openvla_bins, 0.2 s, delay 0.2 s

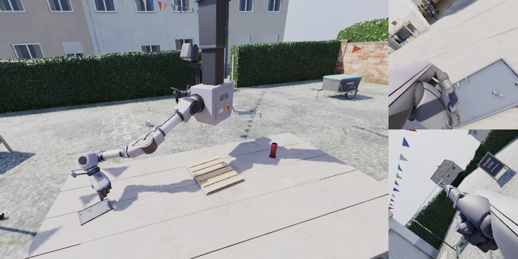R -201 -344 1733, -35 37 -86, -94 -16 31, 0, tips 65 95 80, 21 35 64, 5 31 59, -11 29 55, -27 39 68. L -489 365 938, 4 91 41, -75 -24 62, 0, tips 16 -41 108, 21 -52 109, 5 -44 67, -12 -41 60, -27 -39 54. Base. Camera 734, -5 -91 -41

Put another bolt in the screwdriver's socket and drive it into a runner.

128 126 127 128 128 128 0 128 128 128 128 128 128 128 128 128 128 128 128 128 128 128 128 126 127 128 128 128 0 128 128 128 128 128 128 128 128 128 128 128 128 128 128 128 128 128 128
